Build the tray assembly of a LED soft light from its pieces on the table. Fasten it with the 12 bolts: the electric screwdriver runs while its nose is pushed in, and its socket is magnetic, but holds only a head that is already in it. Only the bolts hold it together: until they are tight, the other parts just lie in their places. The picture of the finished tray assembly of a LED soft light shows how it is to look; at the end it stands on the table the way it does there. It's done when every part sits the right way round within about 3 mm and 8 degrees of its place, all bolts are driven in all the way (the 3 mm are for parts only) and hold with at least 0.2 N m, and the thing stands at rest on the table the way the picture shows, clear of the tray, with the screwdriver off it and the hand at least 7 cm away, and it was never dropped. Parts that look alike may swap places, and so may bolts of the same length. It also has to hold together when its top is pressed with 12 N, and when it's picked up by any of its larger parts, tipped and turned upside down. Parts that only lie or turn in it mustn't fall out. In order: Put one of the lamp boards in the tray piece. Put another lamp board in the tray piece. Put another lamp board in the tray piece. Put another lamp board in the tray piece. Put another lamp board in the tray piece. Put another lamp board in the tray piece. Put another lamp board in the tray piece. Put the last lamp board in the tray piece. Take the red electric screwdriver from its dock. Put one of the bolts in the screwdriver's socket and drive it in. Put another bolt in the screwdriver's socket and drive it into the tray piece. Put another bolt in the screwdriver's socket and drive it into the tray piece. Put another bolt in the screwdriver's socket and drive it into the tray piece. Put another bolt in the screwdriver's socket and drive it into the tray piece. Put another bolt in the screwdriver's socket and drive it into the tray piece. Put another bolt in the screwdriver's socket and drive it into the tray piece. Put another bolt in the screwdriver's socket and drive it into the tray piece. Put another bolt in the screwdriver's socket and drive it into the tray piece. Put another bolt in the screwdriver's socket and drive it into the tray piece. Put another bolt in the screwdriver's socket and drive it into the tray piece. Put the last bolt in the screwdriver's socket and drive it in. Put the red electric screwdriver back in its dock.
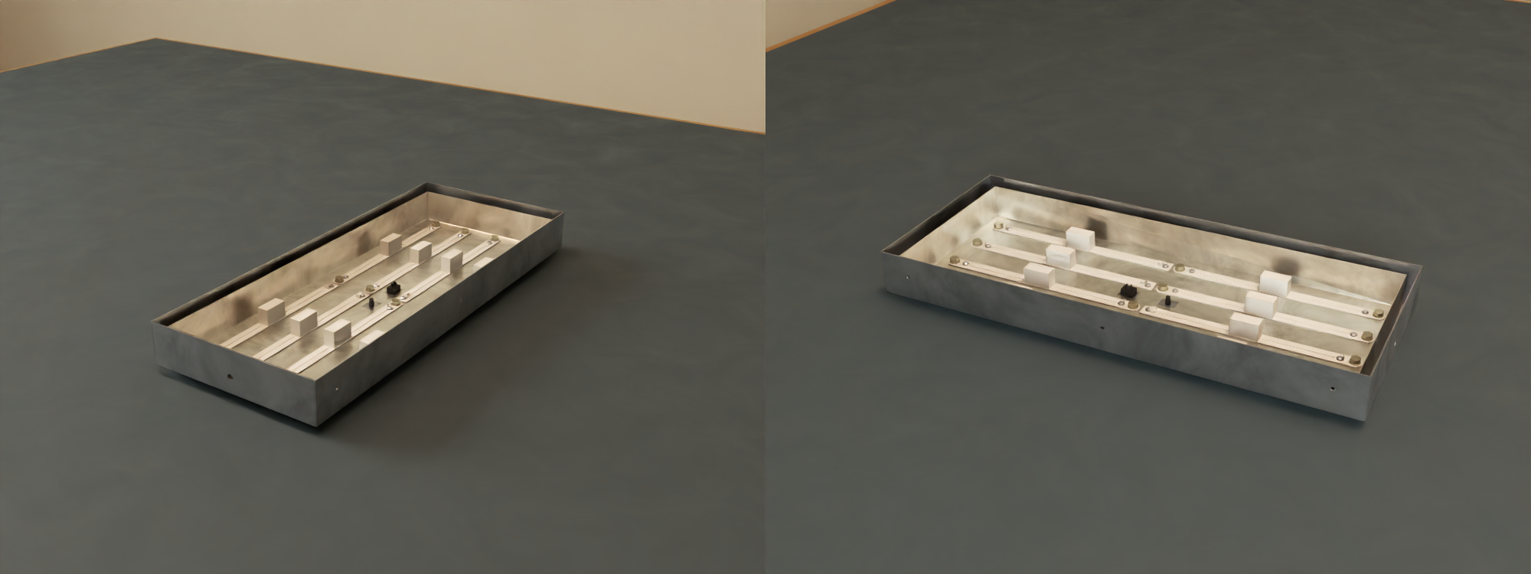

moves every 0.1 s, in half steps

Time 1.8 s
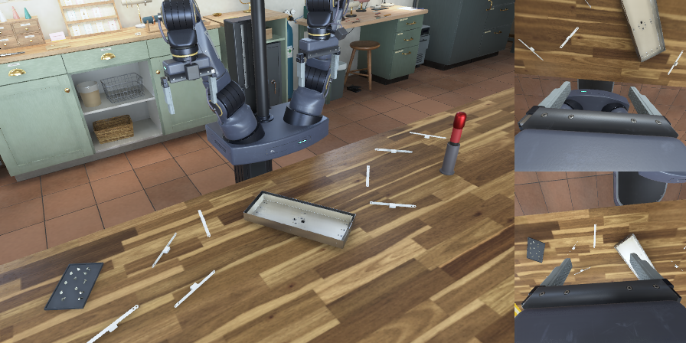C532 R451595486500600500587500549110e439545563 L541597530500600499413499451110e564544604

R501498503 L501498503
hold
L501500503
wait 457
R501492503 L501494503
R501480503e500482500 L501482503e500482500
R500466504e500464500 L500466504e500464500
R500454504e499450502 L500452504e500450500
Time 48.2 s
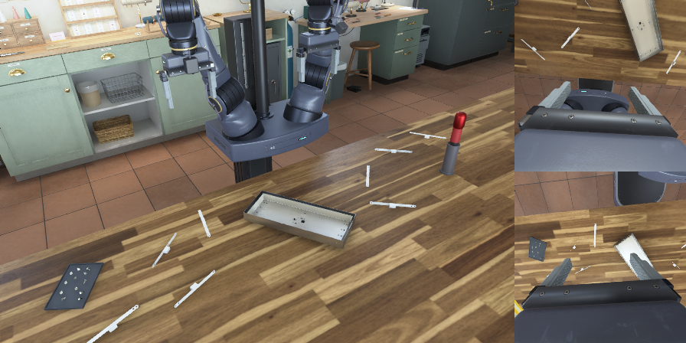C532 R451590486500600500587500549110e439541563 L541591530500600499413500451110e564540604

R501444503e500444500 L501444503e500444500
R501438503e500436500 L501440503e501436498
R501436503e500430500 L499436502e503430499
R501438503e497424501 L499438502e503424499
R501442503e496422500 L501444503e504422500
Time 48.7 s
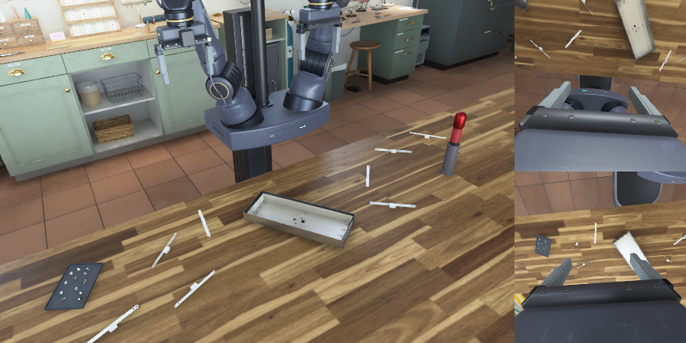C532 R451573486500600499587500549110e440529563 L541575530500600499413499451110e564528604

R500452504e493426501 L501454503e507426499
R501466503e491438501 L501466503e507436499
R501482503e491454501 L501482503e507454499
hold
L500500504
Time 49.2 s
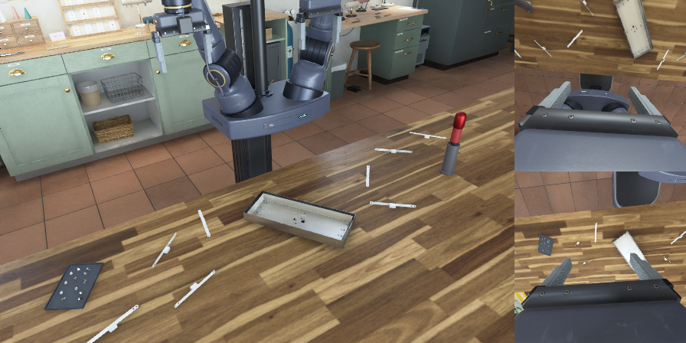C532 R451568486500600500587500549110e439517563 L541569530500600499413500451110e564516604

hold
hold
hold
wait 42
R501500503500500500460
R497514497500496500460
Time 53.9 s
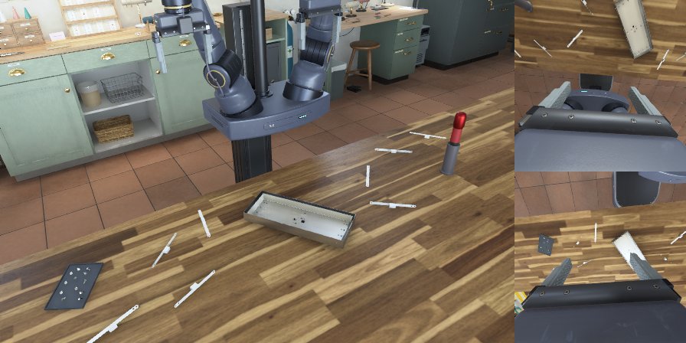C532 R451568486500600500587500549110e439518563 L541569530500600499413499451110e564517604

R492532488499492502460
R485558474501486503460
R478580465501482503460
R473594461501480503460
R475592462499478502460
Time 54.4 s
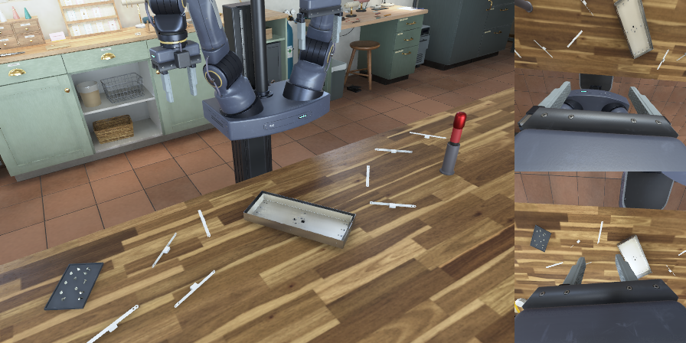C532 R446588477498600501579500562049e450517555 L541569530500600499413499451110e564517604

R475596460499478502500
R478592459501478503500
R476594458501478503500
R474594457501476503500
R476594458499476502500
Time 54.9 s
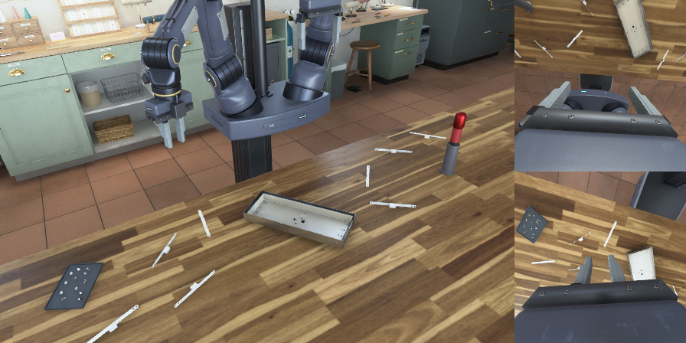C532 R439614465496600503564500577030e461524535 L541569530500600499413499451110e564517604

R479590461499478502500
R476594462499478502500e510554428
R472600458499478502500
R473602455501478503500
R473600455501478503500
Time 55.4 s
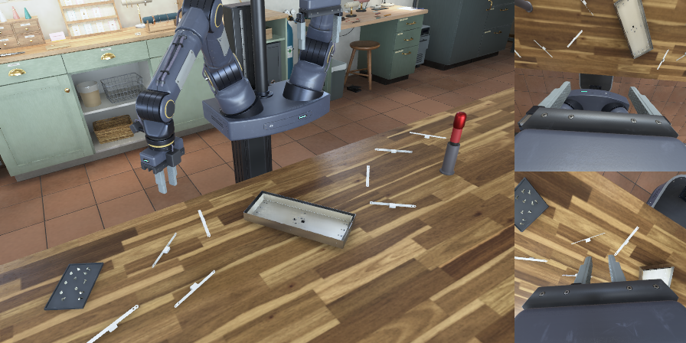C532 R432641453494600504547499588030e462540515 L541569530500600499413499451110e564517604

R473594459499478502500
R472592463499478502500
R475588466499478502500
R479584472499482502500
R486574481499488502500
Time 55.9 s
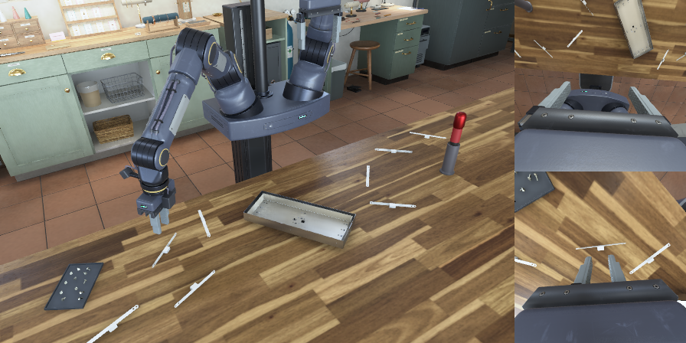C532 R426664444492600504531499595030e456560502 L541569530500600499413499451110e565517604

R494562489497494501500
R499552493497496501500e503542482
R501544498
R502526501
hold
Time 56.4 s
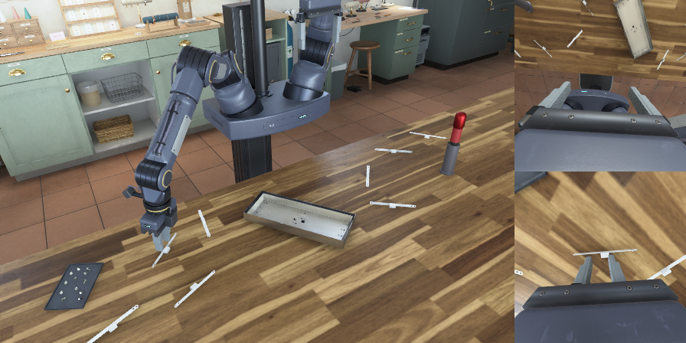C532 R425677442491600503528500596030e456570497 L541569530500600499413499451110e565517604

hold
hold
hold
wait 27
R503502503
R509514510
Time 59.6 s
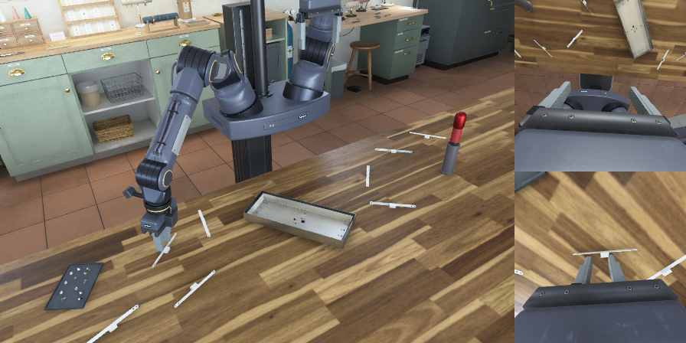C532 R425678442491600503528500596030e456570497 L541569530500600499413499451110e565517604

R512522513
R508524512
R505524509
R503522508
R502514505
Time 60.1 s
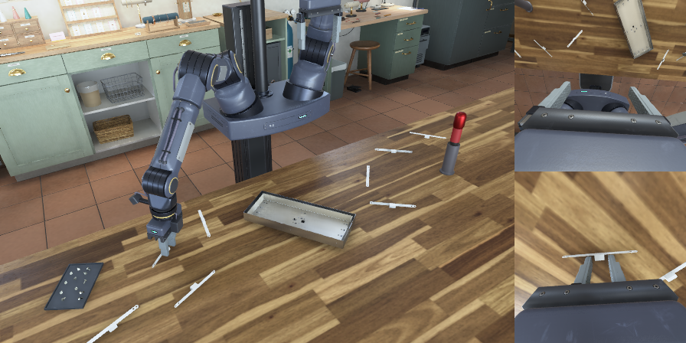C532 R427685444491600503528500596030e457573496 L541569530500600499413499451110e565517604

hold
hold
R499498502500500500496
hold
hold
hold
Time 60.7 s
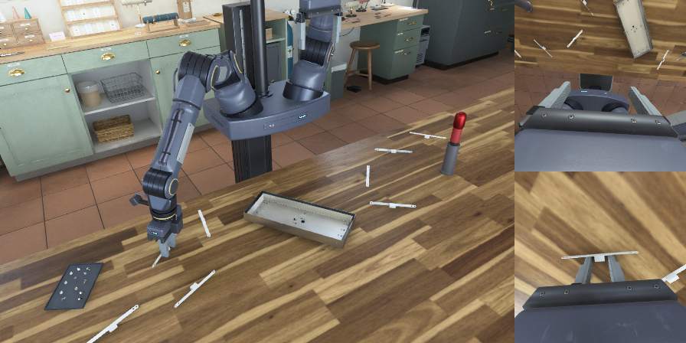C532 R427685444491600503528500596030e457574496 L541569530500600499413499451110e565517604

R501496503500500500496
hold
R501498503500500500496
hold
R499498502500500500496
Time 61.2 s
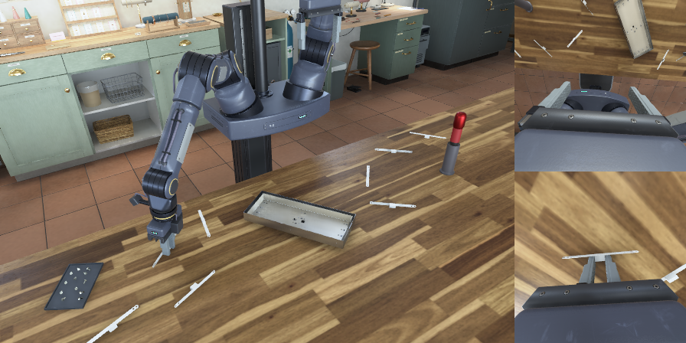C532 R427685445491600503528500596018e457574496 L541569530500600499413499451110e565517604

hold
R501498503500500500496
hold
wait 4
R501496503497500497500
R499488502495500485500
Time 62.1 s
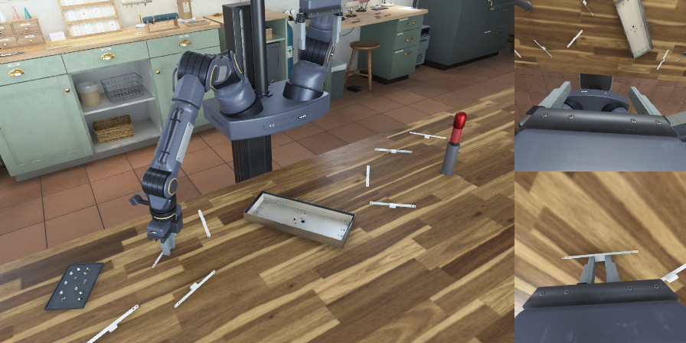C532 R427685445493600502528500596018e456574496 L541569530500600499413499451110e565517604

R499484502492500473500
R497486503488500461500
R498490504486500455500
R497490501485500453506
R499492502485500451500
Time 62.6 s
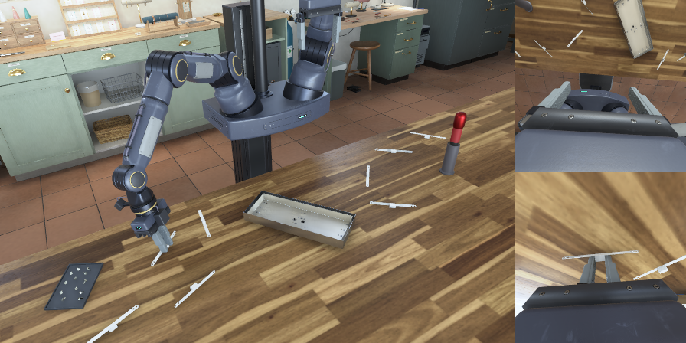C532 R426682445530595491528500596018e435572502 L541569530500600499413499451110e565517604

R497494501485500451500
R499496502485500451500
R498496504485500451500
R497498503487502454500
R497502503487502462500
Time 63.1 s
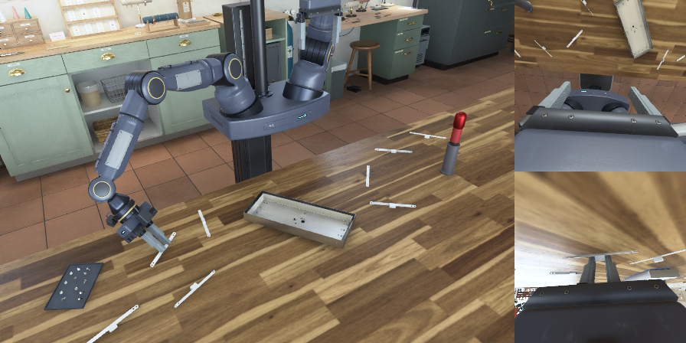C532 R425682445567572480528500596018e416587509 L541569530500600499413499451110e565517604

R498504504492500473514
R499500502496500488513
hold
hold
R503498503500500504500
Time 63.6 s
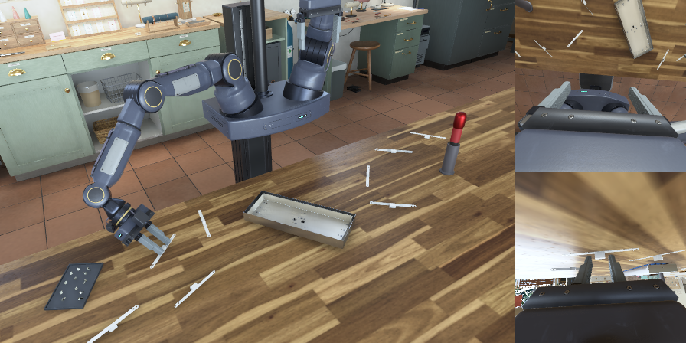C532 R425683445573565479528500596031e412594510 L541569530500600499413499451110e565517604

R503494503504500512500
R503492503507500525500
R501494503510500534500e543438479
R498498504511500541500
R497500503513500542500
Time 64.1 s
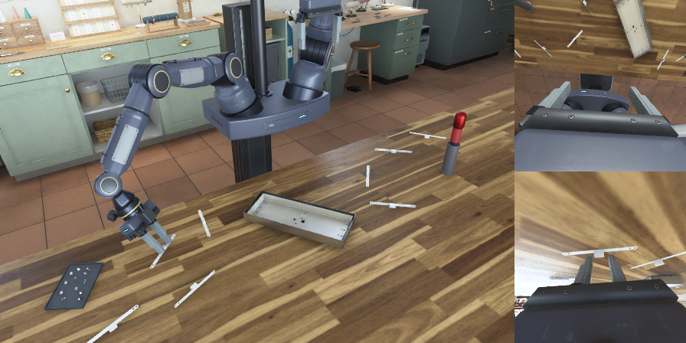C532 R425682445552584485528500596031e420581507 L541569530500600499413500451110e565516604

R494500504512500544500
R494502504512500544500
R494502504513500542500
R494500504513500542500
R494500504511500541500
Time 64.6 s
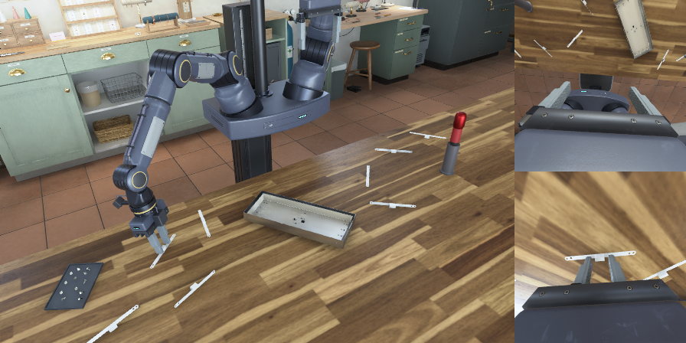C532 R423683445515599495528500596031e438572501 L541569530500600499413500451110e565516604

R496500505510498534500
R498500506508500523500
R498498504504500512500
hold
R501498503
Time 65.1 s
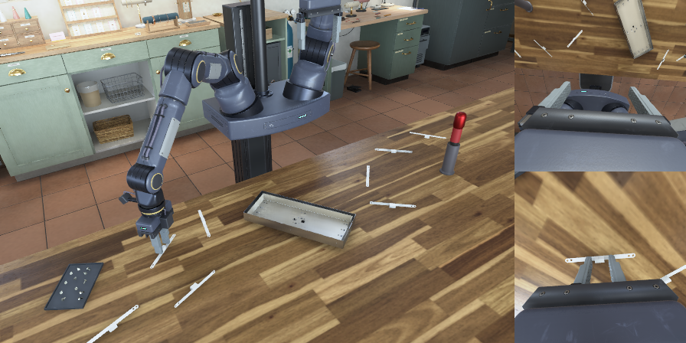C532 R423683446501600500528500596031e448571498 L541569530500600499413499451110e565516604

hold
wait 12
R499500502
R500506500
R500508500500498500496
hold
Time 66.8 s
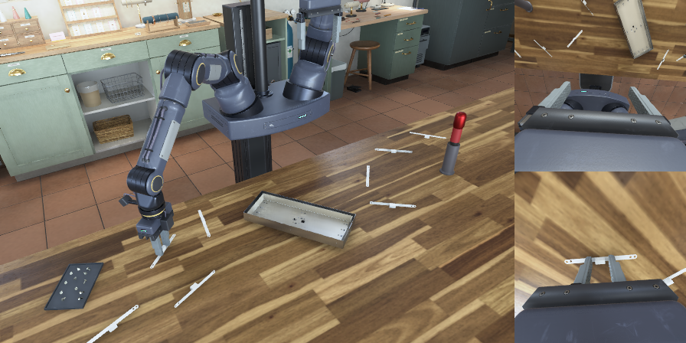C532 R422685445501600500527500596029e448573498 L541569530500600499413499451110e565516604

hold
R501496503500500500496
hold
R501498503500500500496
hold
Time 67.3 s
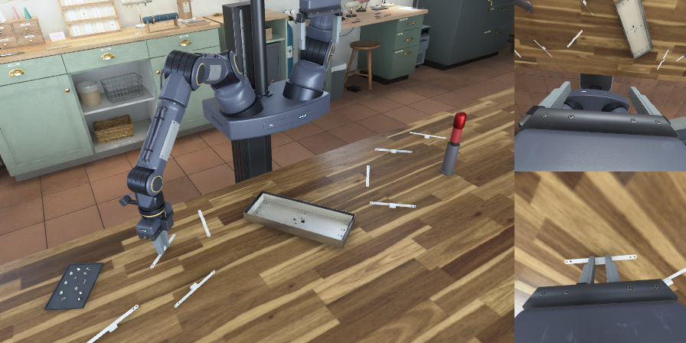C532 R423685446501600500527500596019e448573498 L541569530500600499413499451110e565516604

R499498502500500500496
hold
R501498503500500500496
hold
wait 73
R502488501 L506504507500498500500
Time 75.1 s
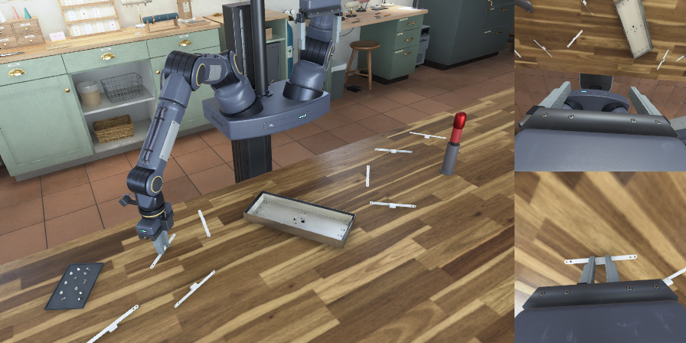C532 R423685446501600501527499596018e448573498 L541569530500600499413499451110e565516604

R502472501 L519514512500492500500
R505446504497502501500 L537526521498482499500
R508422512500504500500 L559540535498472499500
R518410525500512500500 L570550541498466499500
R532410539500522500500 L572556540499462497500
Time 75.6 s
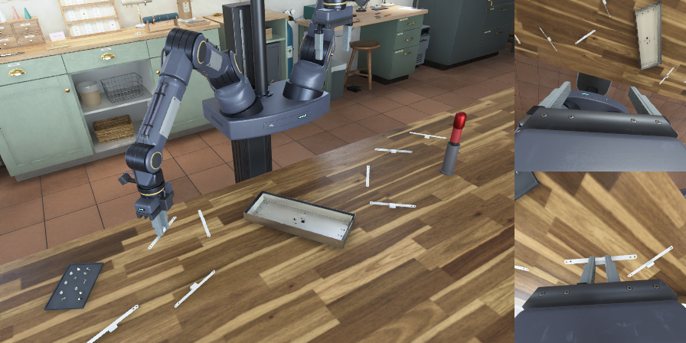C532 R425667449501600499534501594018e450560503 L554580537501600499426500433110e569515613

R544420550500530500500e542420541 L570556539499460497500
R552434558502536501500 L576560542499460497500
R556442564503540499500 L580562543499460497500
R558442569501544498500 L580564543498460499500
R558440571500544500500 L576562542498462499500
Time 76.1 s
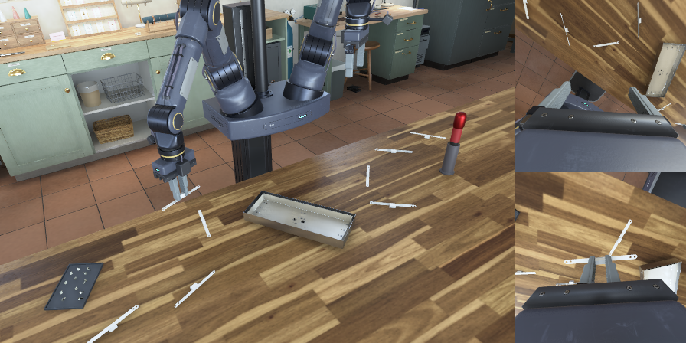C532 R439650465501600499564500576018e460539516 L574597547503600498456500410110e574516622

R559436572502544501500 L577564544499460497500
R559434572502542501500 L576562546499460497500
R558436569502542501500 L579562545499460497500
R560438570500542500500e524450585 L581564544499460497460
R562440571501542498500 L580566541499460497460
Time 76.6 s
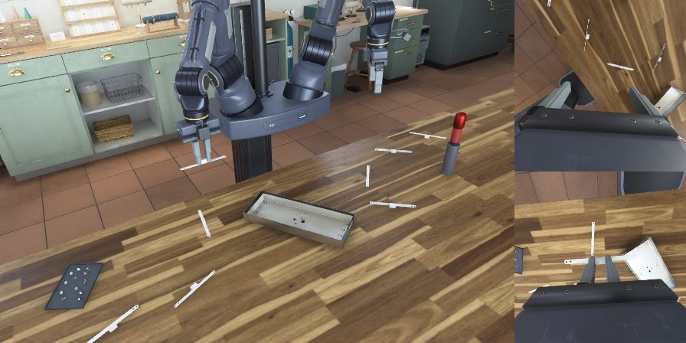C532 R455633483500600498589501546018e467523538 L595614558505600499492500400110e577517625

R562440571503542499500 L580562541499460497460
R557444566502540501500 L580556541501460498500
R545454553502534501500e497478572 L579554541502460496500
R532466539502524501500 L576558542500460496460
R517480522500514500500 L575560543499462497460
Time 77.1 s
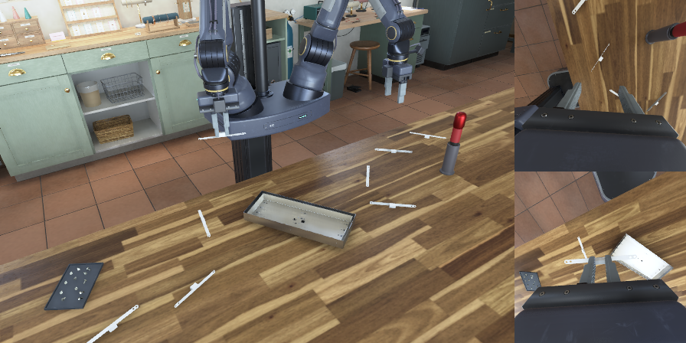C532 R467621498500600499598500518018e466515558 L617631569506600502529500404070e581519617

R506490511500506500500 L581562546501460498460
R500496504 L580560543502462496500
L577562544502460496500
L573562545501460498500
L571558542501460498500
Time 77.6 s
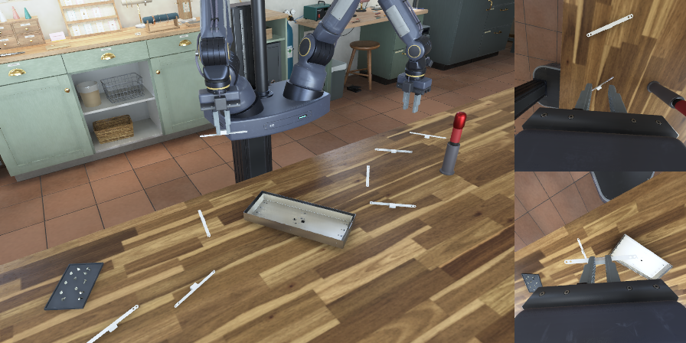C532 R468621498500600500599500516018e465515560 L638648581506600506562501422030e593527605

L572556540500460496500
L573556538500460496500
L571558538501462498500
L567564538501466498500
L553564528502472496500
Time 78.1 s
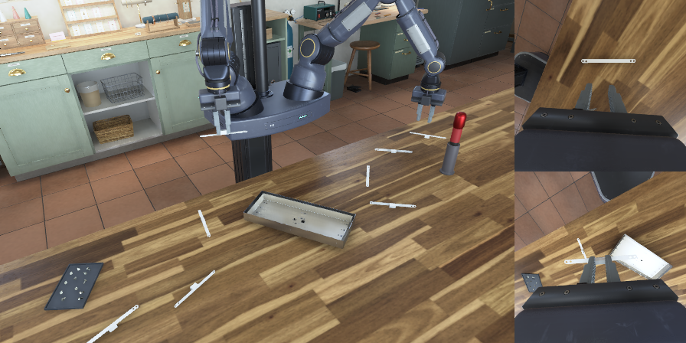C532 R468621498500600499599500516018e465515560 L657664591505599509585500448030e608541597

L536560517501482498500
L519554506499490497500
L507546503
L502532501
hold
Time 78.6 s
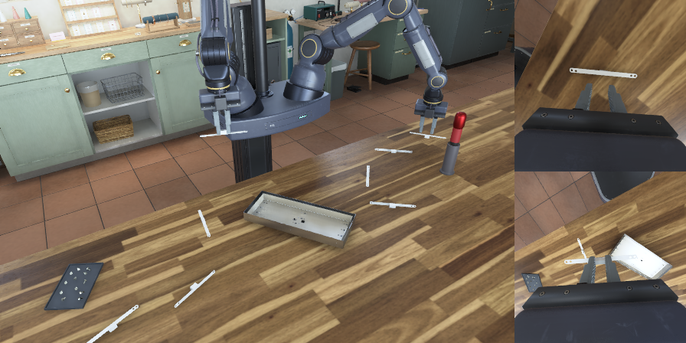C532 R468621498500600499599500516018e465515560 L661677592506599509589499454030e616553594

hold
L497498501500500500500
hold
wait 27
L503508503
L510520506500502500500
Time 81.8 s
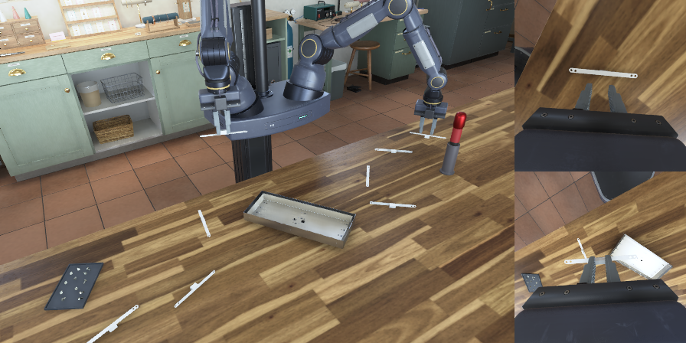C532 R468621498500600499599500516018e465515560 L661677592506599509589499454030e617554594

L512528507
L507528505500502500500
L502522505
L500514504
L502506505
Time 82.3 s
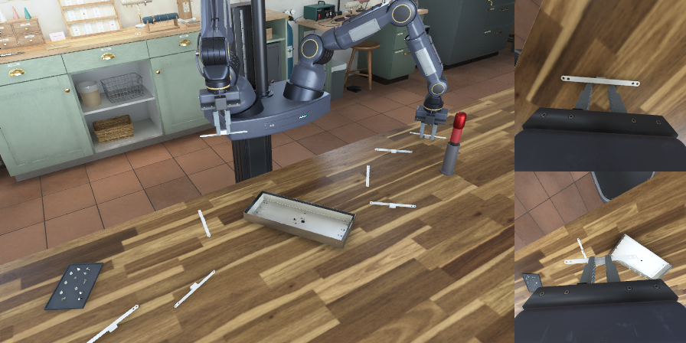C532 R468621498500600499599500516018e465515560 L663684593506599509588500452030e620559594

L502498505
L501494507
L503492510
L502492512
L503490510
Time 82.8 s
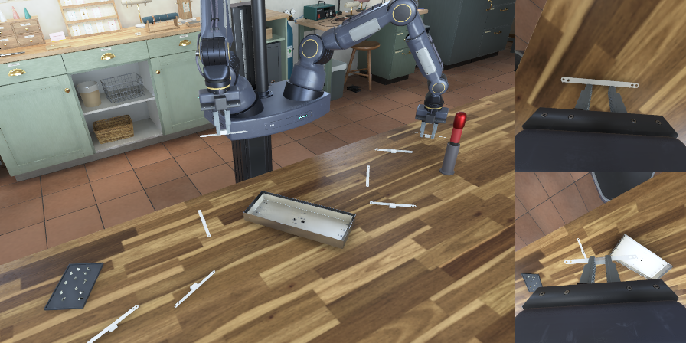C532 R468621498500600499599500516018e465515560 L664683595506599509588499452030e620559595

L503492510
L503494510
L501496507
hold
hold
L497498501
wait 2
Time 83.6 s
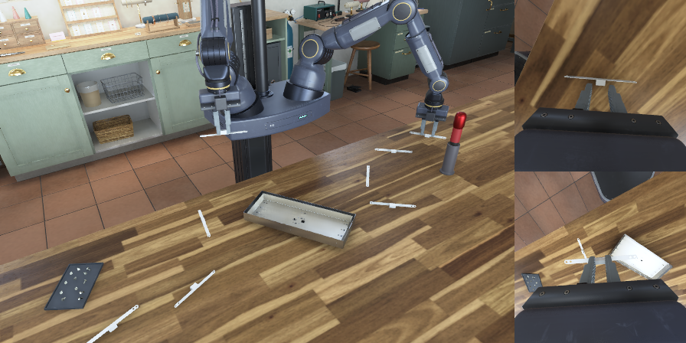C532 R468621498500600499599500516018e465515560 L665682597506599509588499452030e620558596

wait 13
L499500502
L501504507
L503510508
L502512505
L501508503
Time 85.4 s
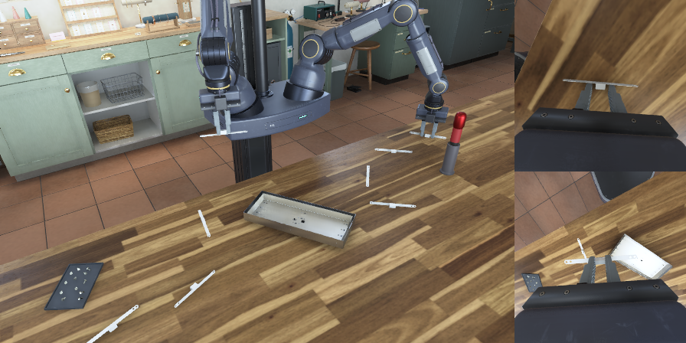C532 R468621498500600499599500516018e465515560 L666684598506599509588500452030e622560597

hold
hold
L498498499500502500496
hold
hold
L499498502500500500496
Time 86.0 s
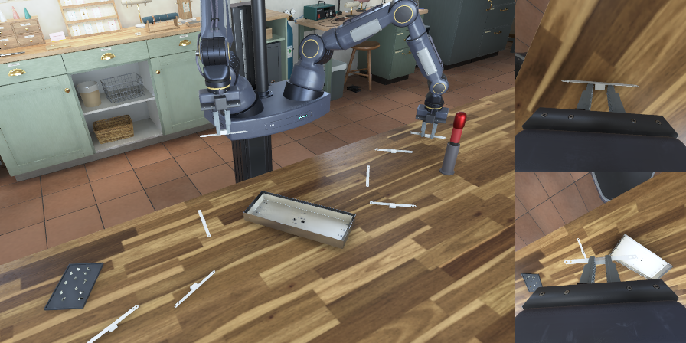C532 R468621498500600499599500516018e465515560 L666685598506599509588500452026e622560597

hold
L499498502500500500496
hold
L497500501500500500496
hold
L497498501500500500496
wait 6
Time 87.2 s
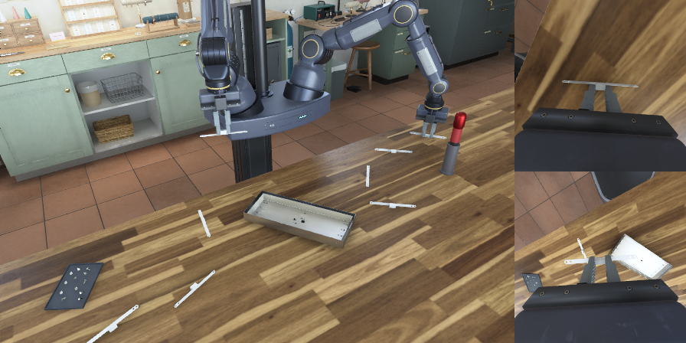C532 R468621498500600499599500516018e465515560 L666685598505599510588500452017e622560597

L499498502497500501500
L499490502490500504500
L499484502478498511500
L497488503467498517500
L498494504461500521500
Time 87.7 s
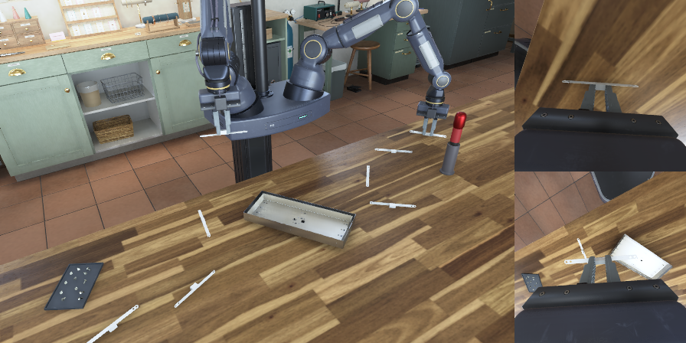C532 R468621498500600500599500516018e465515560 L666683598496600492588500452017e625559609

L500494504456500523500
L501492503455500525500
L501492503455500525500
L502494501456500523500
L501496503456500523500
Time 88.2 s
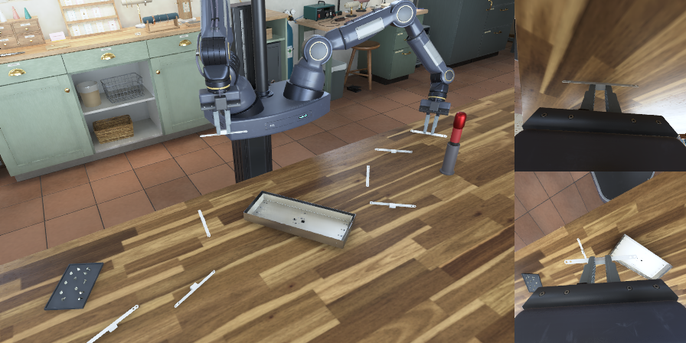C532 R468621498500600499599500516018e465515560 L667681599475585454588500452017e632569632

L501496503456500523500
L499496502456500523500
L498498504459500522500
L498502506466498519500
L497506503476498512515
